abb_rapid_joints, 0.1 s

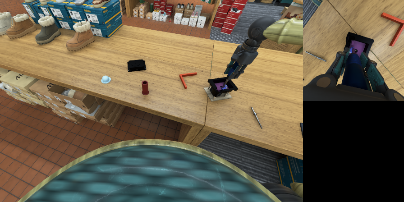R joints 134 61 41 111 -75 -75 -65, 673 -407 187, 1 -1 -100, 97 24 1, 32. Torso joints 574. Base. Camera 122 4 653, 59 3 -81, 6 -100 0
MoveAbsJ [134.1,61.5,40.8,110.7,-75.4,-75.1,-65.4], vmax, fine, tool0;
g_MoveTo 31.6;
Set_torso [573.7];
Set_base [0.0,0.0,0.0];

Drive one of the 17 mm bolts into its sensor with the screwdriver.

MoveAbsJ [133.8,61.6,40.6,110.8,-75.8,-74.6,-65.3], vmax, fine, tool0;
g_MoveTo 0.0;
